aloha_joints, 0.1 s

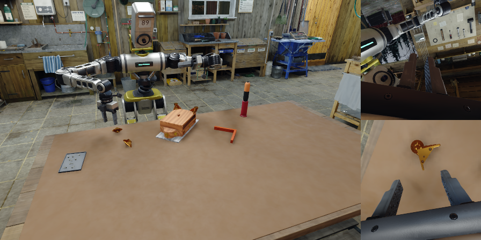R joints 83 60 -89 112 -94 87 -85, 404 -253 849, -2 2 -100, 68 73 0, 63. L joints 66 76 -52 109 -12 71 78, 350 178 1128, -16 -98 -9, 85 -18 50, 15. Torso joints 342. Base. Camera 1610 -195 1407, -86 25 -44, 29 96 0
[1.152, 1.331, -0.913, 1.899, -0.207, 1.233, 1.367, 0.14, 1.445, 1.051, -1.548, 1.950, -1.633, 1.512, -1.490, 0.58, 0.342, 0.000, 0.000, 0.000]

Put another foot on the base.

[1.152, 1.332, -0.913, 1.900, -0.207, 1.232, 1.367, 0.14, 1.440, 1.046, -1.555, 1.956, -1.667, 1.503, -1.478, 0.58, 0.342, 0.000, 0.000, 0.000]
